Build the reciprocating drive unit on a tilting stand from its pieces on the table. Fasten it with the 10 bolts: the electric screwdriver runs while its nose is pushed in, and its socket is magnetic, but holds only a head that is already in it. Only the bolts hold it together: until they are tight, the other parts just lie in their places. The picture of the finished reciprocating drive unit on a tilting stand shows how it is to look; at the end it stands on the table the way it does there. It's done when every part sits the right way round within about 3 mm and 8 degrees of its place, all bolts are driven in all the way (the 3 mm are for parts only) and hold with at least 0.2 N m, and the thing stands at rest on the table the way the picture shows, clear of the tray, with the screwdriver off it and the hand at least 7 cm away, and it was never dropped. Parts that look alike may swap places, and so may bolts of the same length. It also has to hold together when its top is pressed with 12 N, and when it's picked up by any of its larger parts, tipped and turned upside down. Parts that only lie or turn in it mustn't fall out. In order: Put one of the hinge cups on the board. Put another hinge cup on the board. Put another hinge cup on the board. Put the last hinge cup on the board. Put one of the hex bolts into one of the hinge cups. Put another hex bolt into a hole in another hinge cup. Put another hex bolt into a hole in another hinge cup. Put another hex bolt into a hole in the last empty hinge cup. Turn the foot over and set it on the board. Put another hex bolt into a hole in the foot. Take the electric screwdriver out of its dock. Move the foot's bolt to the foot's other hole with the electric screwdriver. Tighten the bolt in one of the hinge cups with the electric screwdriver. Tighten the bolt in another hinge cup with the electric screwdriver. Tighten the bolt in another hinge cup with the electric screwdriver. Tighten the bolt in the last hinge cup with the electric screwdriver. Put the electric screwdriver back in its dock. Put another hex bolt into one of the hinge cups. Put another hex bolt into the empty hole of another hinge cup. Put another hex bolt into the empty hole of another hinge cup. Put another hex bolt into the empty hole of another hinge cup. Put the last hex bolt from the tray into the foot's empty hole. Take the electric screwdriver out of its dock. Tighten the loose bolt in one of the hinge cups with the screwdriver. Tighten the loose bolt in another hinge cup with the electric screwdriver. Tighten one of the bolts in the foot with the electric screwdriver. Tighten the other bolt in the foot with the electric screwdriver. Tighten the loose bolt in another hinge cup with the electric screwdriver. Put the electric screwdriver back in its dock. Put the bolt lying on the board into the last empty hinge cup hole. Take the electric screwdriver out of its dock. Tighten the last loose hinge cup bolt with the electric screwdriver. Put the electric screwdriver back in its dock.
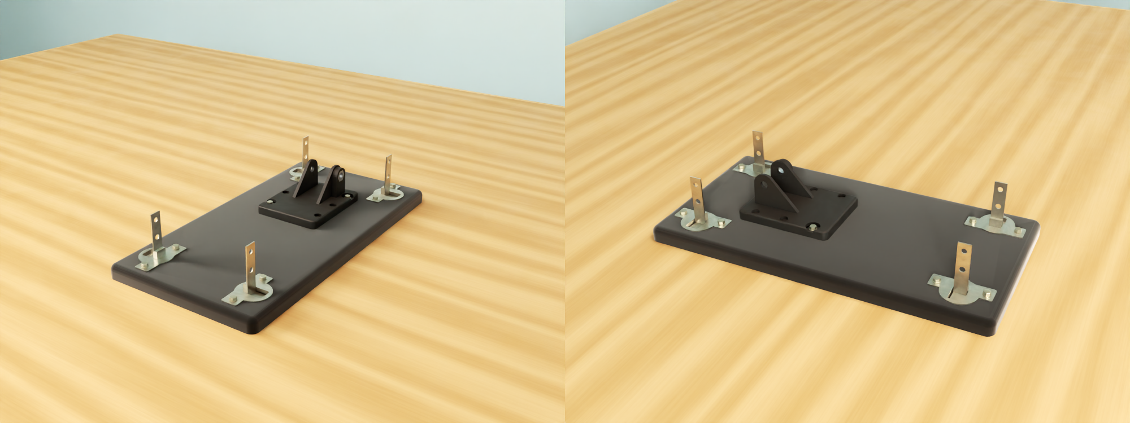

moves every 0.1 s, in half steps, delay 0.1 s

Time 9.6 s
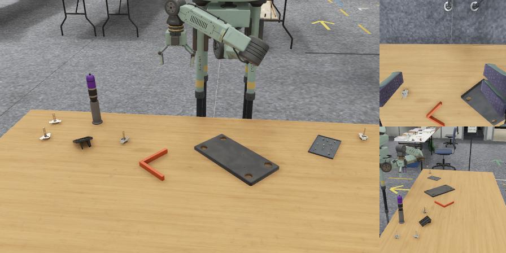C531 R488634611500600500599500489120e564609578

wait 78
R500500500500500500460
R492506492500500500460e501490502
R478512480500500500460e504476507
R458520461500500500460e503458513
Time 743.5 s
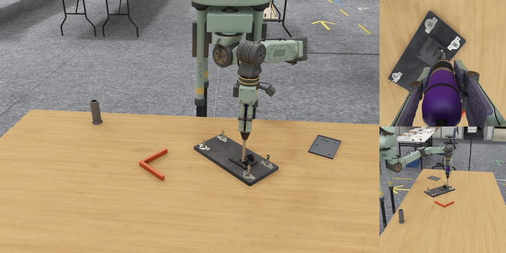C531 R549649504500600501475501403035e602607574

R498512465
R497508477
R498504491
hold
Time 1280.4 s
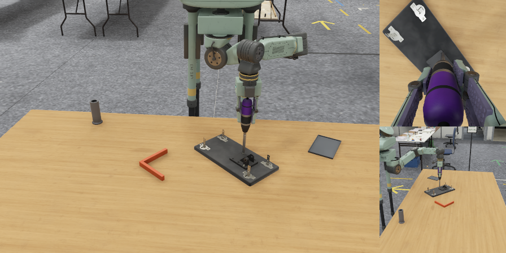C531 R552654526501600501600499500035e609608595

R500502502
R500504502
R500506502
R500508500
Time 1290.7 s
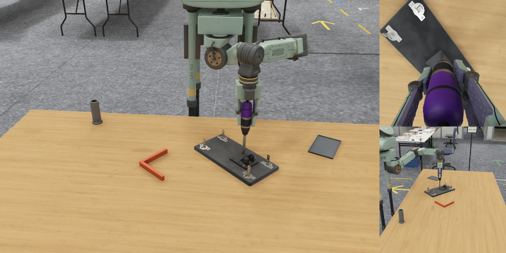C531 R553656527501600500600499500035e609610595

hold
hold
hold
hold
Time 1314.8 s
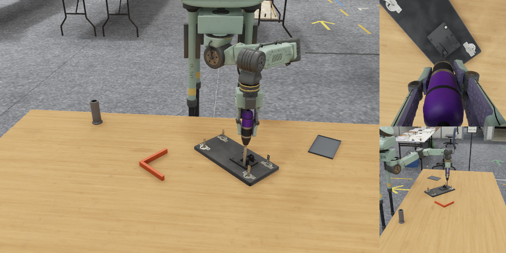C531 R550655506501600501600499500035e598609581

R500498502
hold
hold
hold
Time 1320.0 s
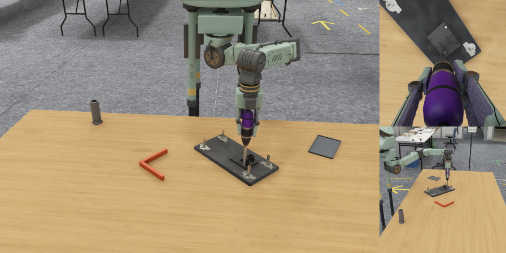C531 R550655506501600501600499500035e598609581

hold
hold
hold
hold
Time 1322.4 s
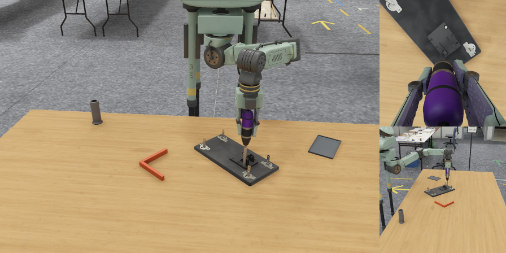C531 R550655506501600501600499500035e598609581

hold
hold
hold
hold
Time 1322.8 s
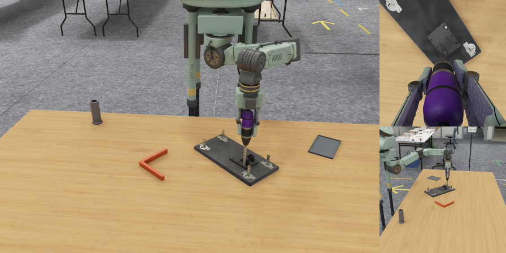C531 R550655506501600501600499500035e598609581

hold
hold
hold
R500504500
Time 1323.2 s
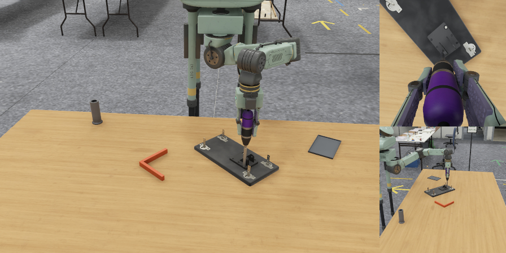C531 R550655506501600501600499500035e598609581

R500506500
R500508500
R500508500
R500508500
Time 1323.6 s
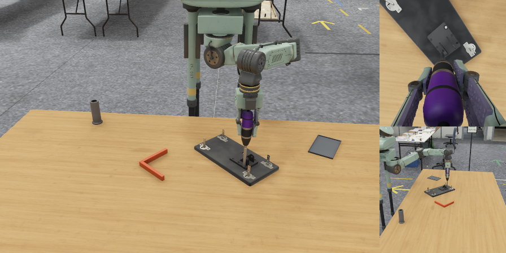C531 R550655506501600501600499500035e598609581

R500508500
hold
R500508500
hold
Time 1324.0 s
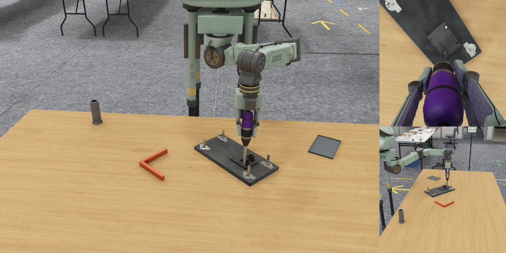C531 R550655506501600501600499500035e598610581

R500508500
hold
R500508500
hold
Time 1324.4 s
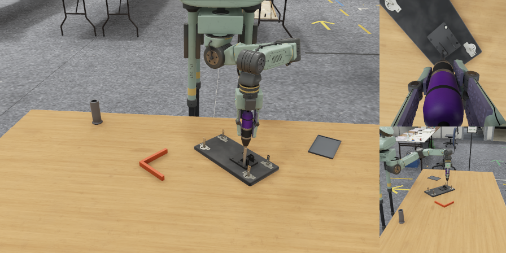C531 R550656506501600501600499500035e598610581

hold
hold
hold
hold
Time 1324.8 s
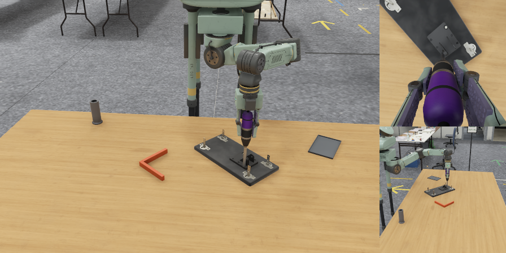C531 R550656506501600501600499500035e598610581

hold
hold
hold
hold
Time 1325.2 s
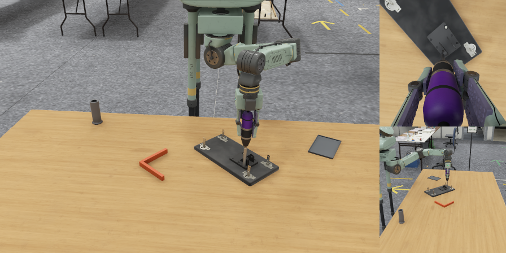C531 R550656506501600501600499500035e598610581

R502508500
hold
hold
hold
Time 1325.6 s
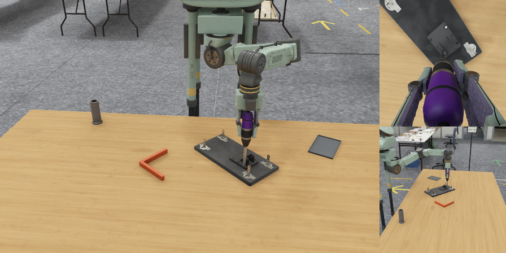C531 R550656506501600500600499500035e598610581

hold
hold
hold
R500508500
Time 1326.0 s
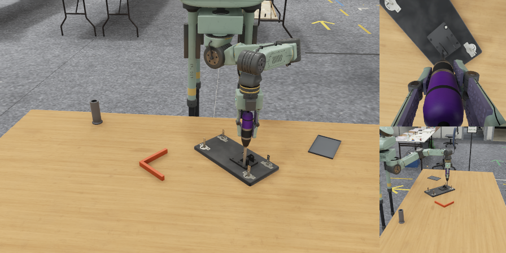C531 R550656506501600500600499501035e598610581

hold
hold
hold
hold
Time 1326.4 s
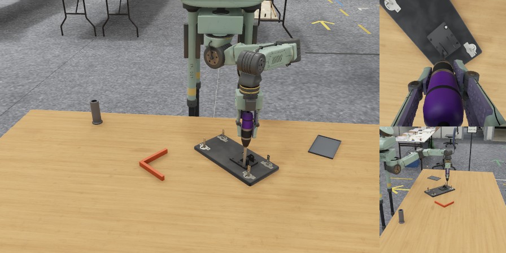C531 R550656506501600500600499500035e598610581

R500508500
hold
hold
hold
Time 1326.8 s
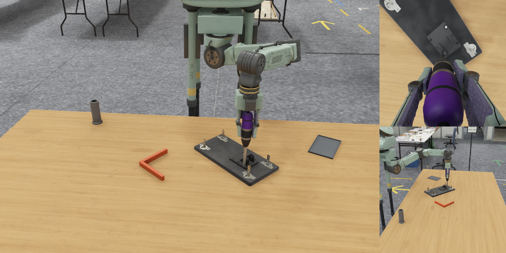C531 R550656506501600500600499500035e598610581

hold
hold
hold
hold
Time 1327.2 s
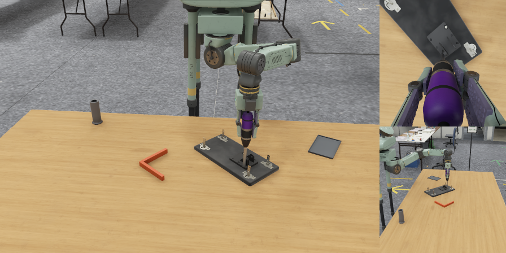C531 R550656506501600500600499500035e598610581

hold
hold
hold
hold
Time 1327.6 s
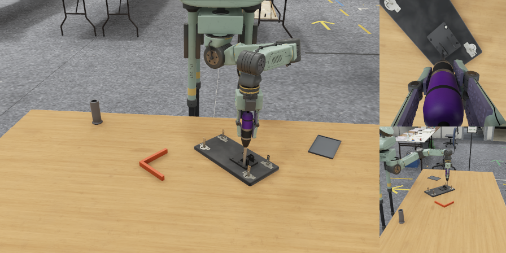C531 R550656506501600500600499500035e598610581

hold
hold
hold
hold
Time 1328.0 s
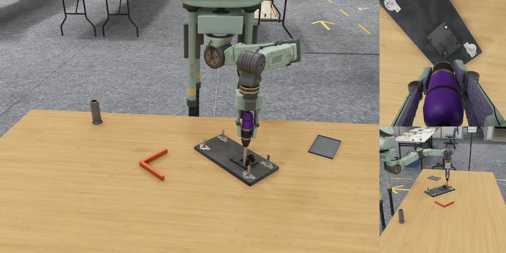C531 R550656506501600501600499500035e598610581

hold
hold
hold
hold
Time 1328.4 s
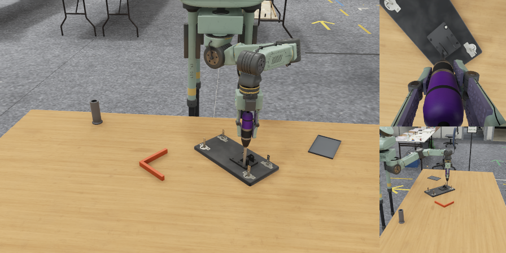C531 R550656506501600500600499500035e598610581

hold
hold
hold
hold
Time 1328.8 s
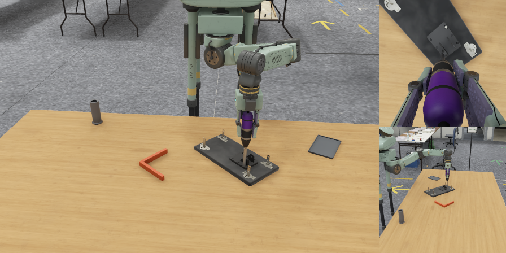C531 R550656506501600500600499500035e598610581

hold
hold
hold
hold
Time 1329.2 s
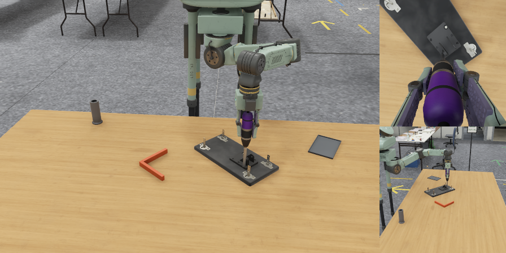C531 R550656506501600501600499500035e598610581

hold
hold
hold
hold
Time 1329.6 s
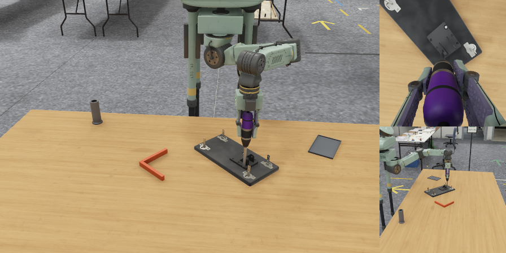C531 R550656506501600500600499500035e598610581

hold
hold
hold
hold
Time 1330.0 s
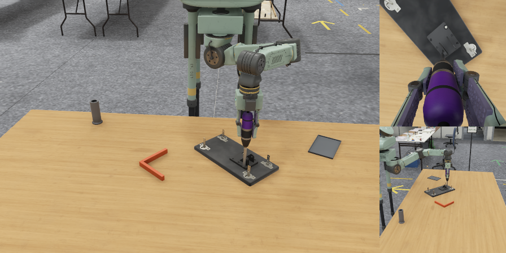C531 R550656506501600500600499500035e598610581

hold
hold
hold
hold
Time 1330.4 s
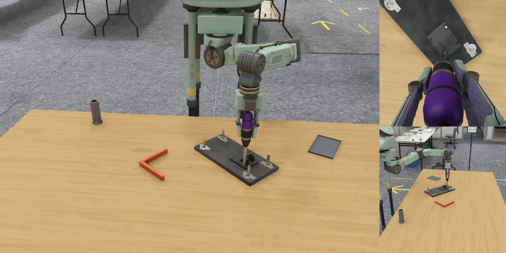C531 R550656506501600501600499500035e598610581

hold
hold
hold
hold
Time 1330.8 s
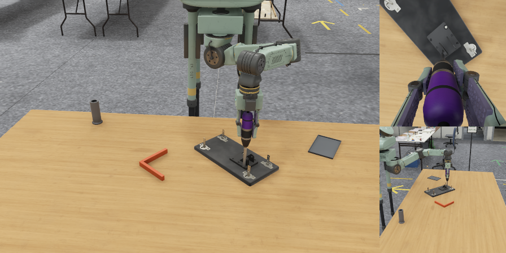C531 R550656506501600500600499500035e598610581

hold
hold
hold
R500506500
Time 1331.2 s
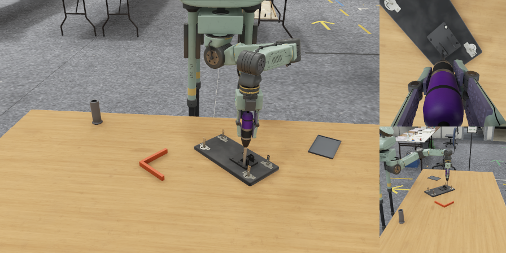C531 R550656506501600500600499500035e598610581

R500502500
R500496500
R500490500
R500490500
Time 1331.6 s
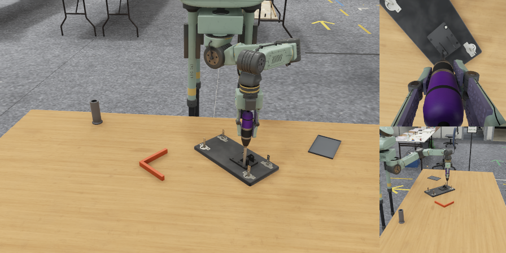C531 R550655506501600501600499500035e598610581

R500488500
R500480500
R500470502
R500458500e491476502
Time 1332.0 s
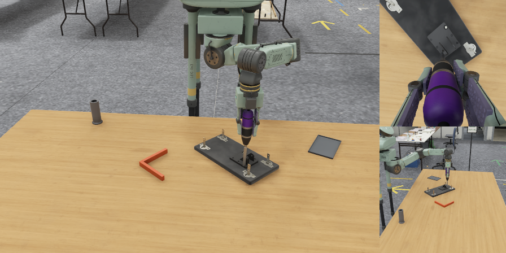C531 R550652506501600501600499500035e598609581

R501446496
R507444479
R514456460
R523480440
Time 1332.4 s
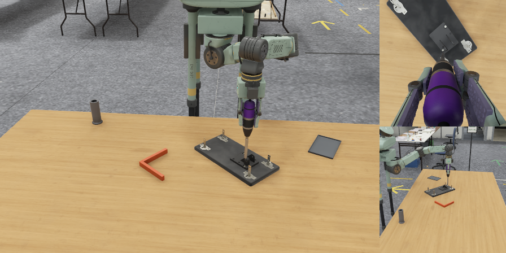C531 R552642501501600501600499500035e593604578

R527496431e455500464
R523516442
R514528458
R507536481
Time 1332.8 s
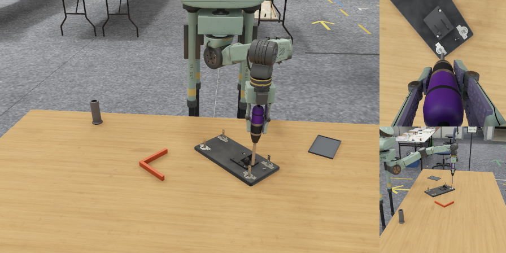C531 R556646490501600501600499500035e586606572

R503536495
R502526500
R500514500
hold
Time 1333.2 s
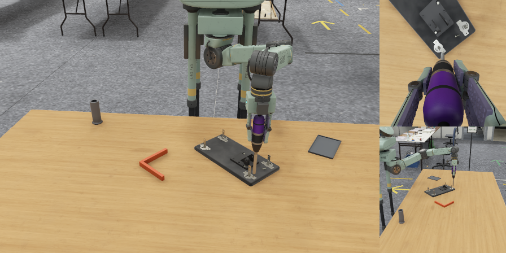C531 R556651490501600501600499500035e587609572

hold
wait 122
R501500504
R504502509
R504506516
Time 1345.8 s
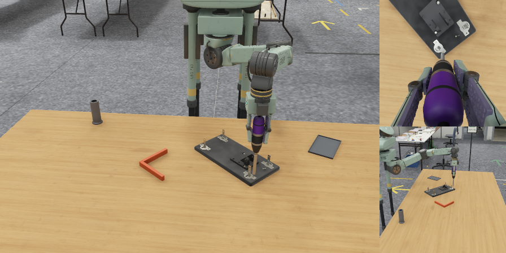C531 R556652490501600501600499500035e588610572

R503508519e519498515
R502510515
R502510509
R501508504
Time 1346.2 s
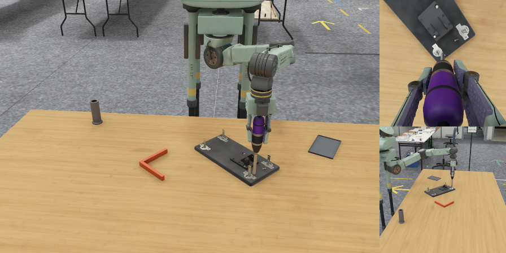C531 R557654493501600501600499500035e591610575

R500506502
R500504500
R500504500
hold
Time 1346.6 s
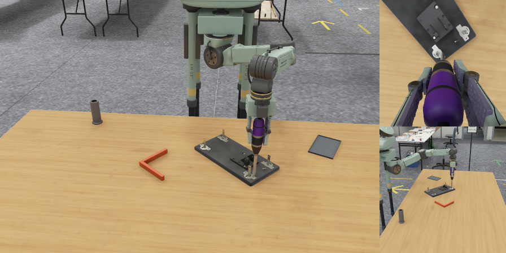C531 R557656493501600501600499500035e592611575

hold
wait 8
R498498501
hold
R496498501
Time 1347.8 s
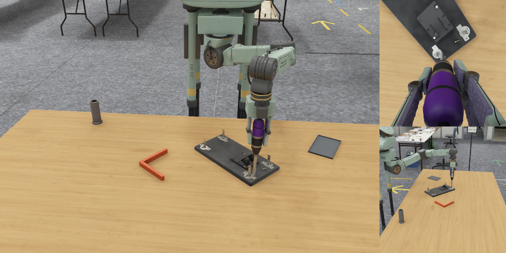C531 R557656494501600501600499500035e592611575

R498498500
R497498497
hold
R499496498
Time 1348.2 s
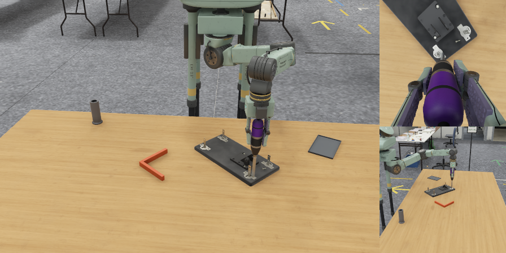C531 R556656493501600501600499500035e591611574

R499496498
hold
R501498496
R503496497
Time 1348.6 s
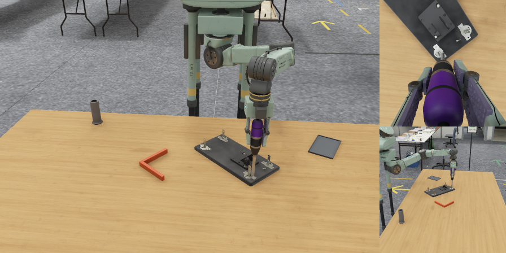C531 R556656492501600501600499500035e591611574

hold
R500498498
hold
hold
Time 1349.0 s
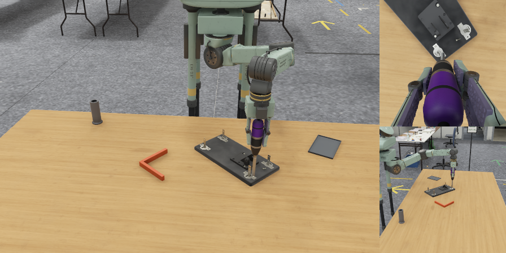C531 R556656492501600501600499500035e590611573

hold
hold
hold
hold
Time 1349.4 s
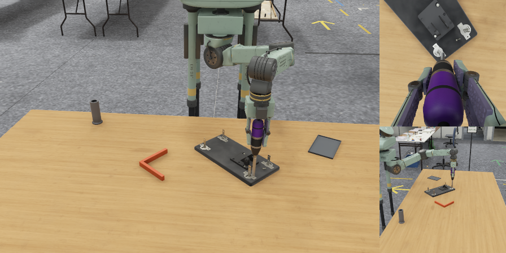C531 R556656492501600501600499500035e590611573

hold
hold
hold
hold
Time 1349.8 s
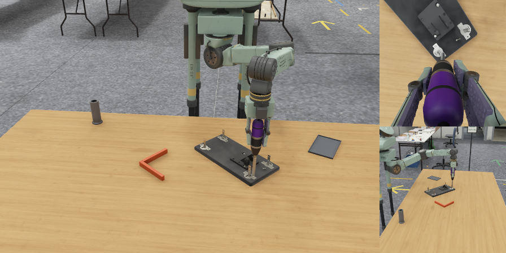C531 R556656492501600501600499500035e590611573

hold
hold
R501496502
R501494504
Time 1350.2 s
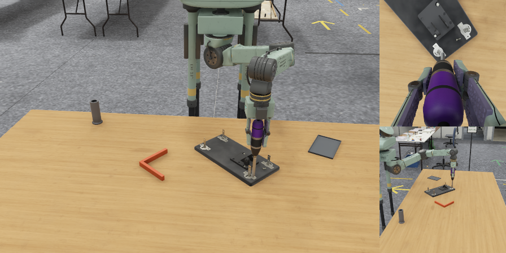C531 R556656492501600501600499500035e591611574

R499492504
R499486504
R500480498
R502474490
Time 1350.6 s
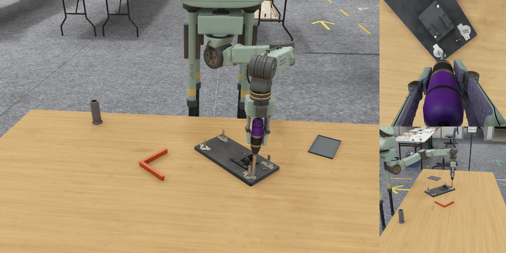C531 R557653492501600501600499500035e591610574

R502476482
R503484480
hold
R501498494
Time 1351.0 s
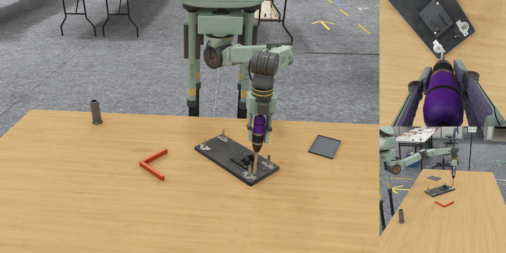C531 R557651489501600501600499500035e587610572

R500498498498502500500
R500498500
hold
hold
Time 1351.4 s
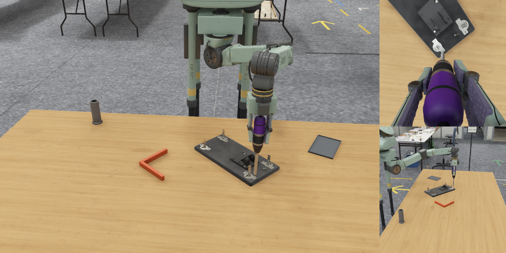C531 R557651489501600501600499499035e587610572

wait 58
R500498500e500494502
R504504499
R509510496
R510514494
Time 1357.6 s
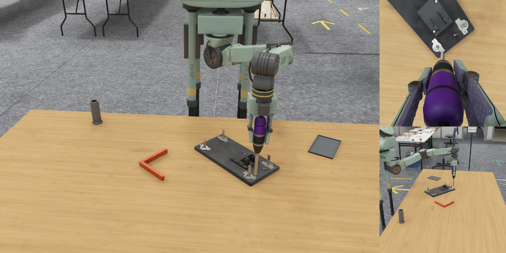C531 R558652489501600501600499499035e588610572

R508512494
R505510497
R502508500
R500506502
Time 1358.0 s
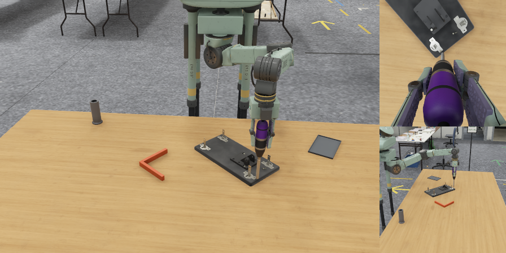C531 R559655488501600500600499499035e588611572

R500504502
R500502502
R500502502
hold
